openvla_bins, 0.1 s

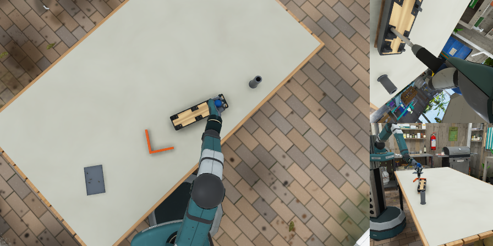R 196 -117 1192, 77 -53 35, -63 -70 34, 0, tips 36 63 103, 20 35 71, 6 36 69. Base. Camera 1386, 1 -11 -99

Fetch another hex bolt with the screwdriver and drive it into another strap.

128 128 128 128 128 128 0 128 128 128 128 128 128 128 128 128 128 128 128
